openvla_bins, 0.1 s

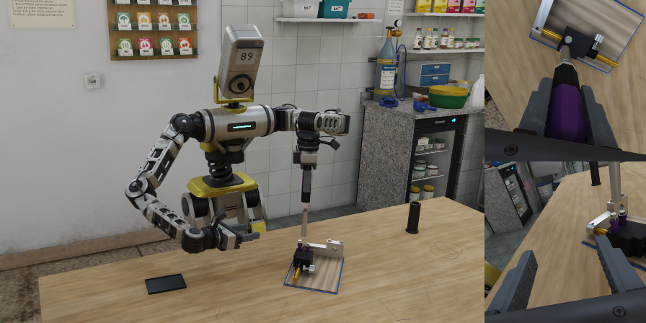R 23 224 1485, 81 -4 59, 58 26 -77, 60. L 201 77 1452, -1 95 30, -8 30 -95, 27. Base. Camera 779, 1 -95 -30

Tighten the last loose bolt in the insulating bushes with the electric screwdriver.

128 128 128 128 128 128 139 126 130 129 128 128 128 0 128 128 128
